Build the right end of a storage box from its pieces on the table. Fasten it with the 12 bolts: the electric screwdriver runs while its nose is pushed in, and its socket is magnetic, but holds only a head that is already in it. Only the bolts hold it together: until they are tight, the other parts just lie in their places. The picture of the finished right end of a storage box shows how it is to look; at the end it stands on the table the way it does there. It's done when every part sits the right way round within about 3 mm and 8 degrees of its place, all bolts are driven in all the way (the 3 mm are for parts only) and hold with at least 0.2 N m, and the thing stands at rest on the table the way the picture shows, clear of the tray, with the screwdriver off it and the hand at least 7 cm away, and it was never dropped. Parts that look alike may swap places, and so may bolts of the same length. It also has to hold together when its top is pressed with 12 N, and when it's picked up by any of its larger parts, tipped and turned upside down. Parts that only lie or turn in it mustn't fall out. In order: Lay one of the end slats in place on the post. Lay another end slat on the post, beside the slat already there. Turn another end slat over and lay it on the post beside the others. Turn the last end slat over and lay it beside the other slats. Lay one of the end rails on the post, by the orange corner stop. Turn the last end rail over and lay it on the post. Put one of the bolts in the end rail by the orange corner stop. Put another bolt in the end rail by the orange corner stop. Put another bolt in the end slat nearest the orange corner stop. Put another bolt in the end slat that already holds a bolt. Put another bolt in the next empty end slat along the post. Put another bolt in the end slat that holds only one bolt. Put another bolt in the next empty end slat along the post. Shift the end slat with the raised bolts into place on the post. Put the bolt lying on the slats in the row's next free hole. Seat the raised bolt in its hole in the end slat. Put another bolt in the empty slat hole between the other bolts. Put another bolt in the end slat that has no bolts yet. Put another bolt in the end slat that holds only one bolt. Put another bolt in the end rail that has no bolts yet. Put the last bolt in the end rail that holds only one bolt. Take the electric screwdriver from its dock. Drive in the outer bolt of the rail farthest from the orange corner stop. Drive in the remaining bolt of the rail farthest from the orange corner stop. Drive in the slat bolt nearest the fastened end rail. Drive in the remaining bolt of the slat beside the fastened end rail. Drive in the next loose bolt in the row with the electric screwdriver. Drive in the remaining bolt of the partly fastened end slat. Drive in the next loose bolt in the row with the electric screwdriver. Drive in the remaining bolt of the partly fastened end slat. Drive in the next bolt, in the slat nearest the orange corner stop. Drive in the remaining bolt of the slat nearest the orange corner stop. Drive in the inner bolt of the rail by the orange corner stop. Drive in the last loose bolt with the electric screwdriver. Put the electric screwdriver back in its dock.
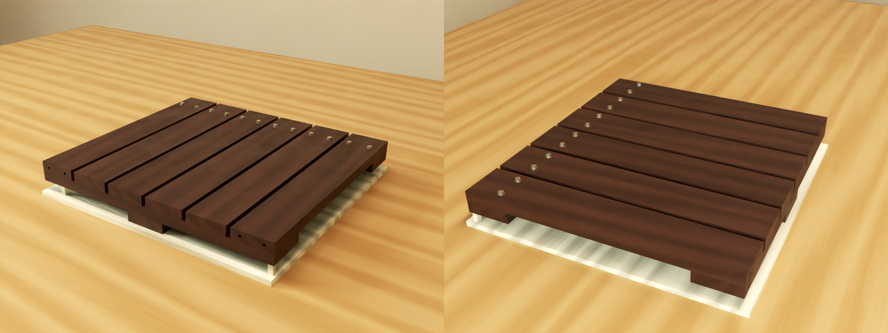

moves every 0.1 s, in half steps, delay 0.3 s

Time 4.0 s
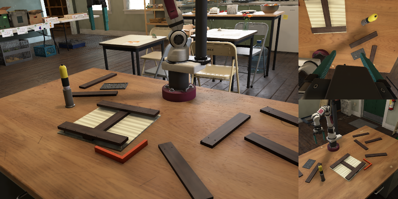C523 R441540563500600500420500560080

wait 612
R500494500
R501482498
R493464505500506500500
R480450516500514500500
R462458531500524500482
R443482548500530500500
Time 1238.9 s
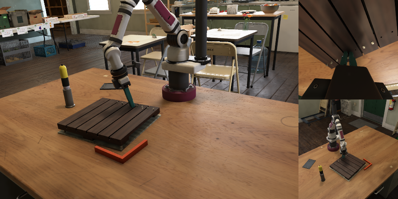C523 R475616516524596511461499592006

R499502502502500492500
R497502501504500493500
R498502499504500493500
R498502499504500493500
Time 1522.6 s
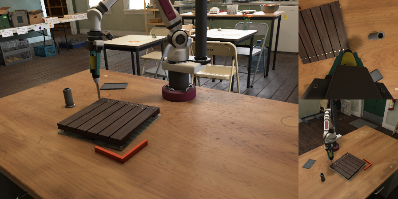C523 R434584537487599488432500573033

R500508500
R502508501
hold
hold
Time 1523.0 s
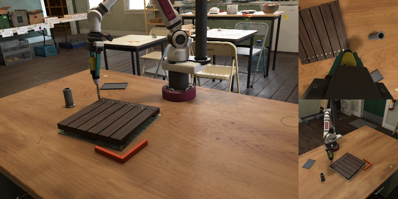C523 R434585537487599489432500573033

hold
hold
hold
hold
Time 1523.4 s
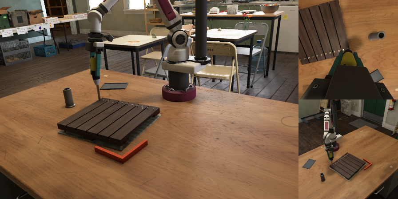C523 R434586538487598488432500573033

hold
hold
hold
R500506500
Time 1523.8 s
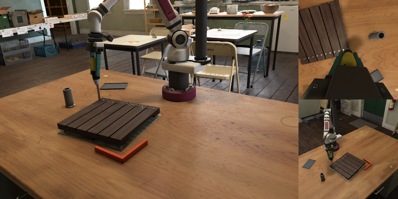C523 R434586538487598488432500573033

hold
hold
R500506500
hold
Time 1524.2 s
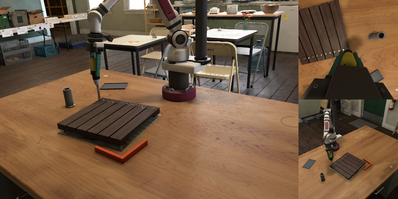C523 R434586538487599488432500573033

hold
hold
R500506500
hold
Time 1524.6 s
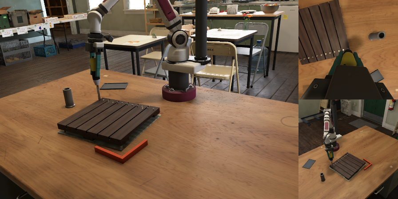C523 R434586538487599488432500573033

R500506500
hold
R500506500
hold
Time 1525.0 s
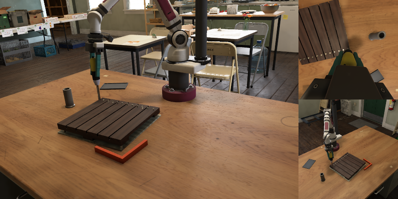C523 R434586538487599488432500573033

R500508500
R501508498
hold
hold
